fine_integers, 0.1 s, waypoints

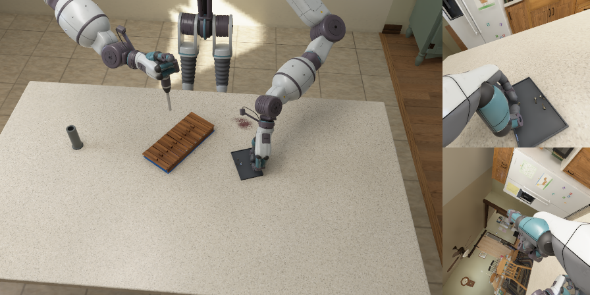R 657 18 512, -29 95 8, 96 29 -3, 0, tips 85 117 98, 32 44 80, 7 43 72. L 680 273 6, 5 -22 -97, -97 -24 0, 1, tips 24 -43 133, 27 -74 136, 9 -54 93. Base. Camera 1721 210 1376, -63 -4 -77, -8 100 1
65682,1775,51159,-9548,-12495,-9966,0,8522,11689,9837,3160,4435,7980,655,4251,7172,68024,27348,647,23572,-18353,2682,83,2400,-4298,13305,2690,-7413,13564,883,-5429,9264,0,0,0

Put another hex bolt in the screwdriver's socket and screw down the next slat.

65646,1793,51209,-9540,-12541,-9994,0,8343,11822,9829,3196,4620,7562,694,4650,6890,67939,27324,21,23495,-18447,2724,53,2406,-4304,13305,2675,-7447,13483,883,-5440,9192,-2,4,1
